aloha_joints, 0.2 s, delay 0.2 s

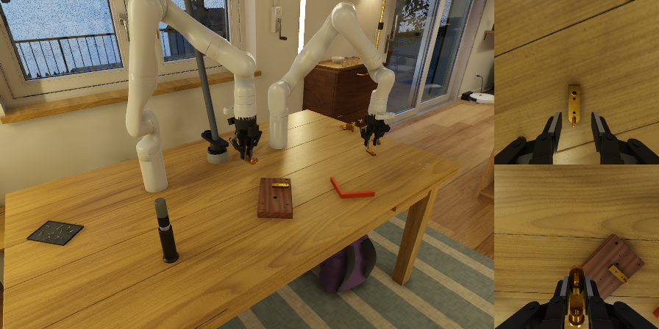R joints 14 24 -37 104 16 58 124, 355 -68 195, -1 0 -100, -4 100 0, 17. L joints -24 39 25 105 -24 41 83, 399 624 62, 0 0 -100, -34 -94 0, 38. Camera 1185 -617 687, -73 49 -48, 57 82 -3
[-0.420, 0.685, 0.439, 1.839, -0.416, 0.713, 1.443, 0.45, 0.248, 0.418, -0.646, 1.822, 0.286, 1.007, 2.172, 0.20]

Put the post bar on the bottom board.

[-0.421, 0.685, 0.439, 1.838, -0.417, 0.713, 1.444, 0.45, 0.364, 0.571, -0.697, 1.747, 0.428, 0.990, 2.422, 0.11]
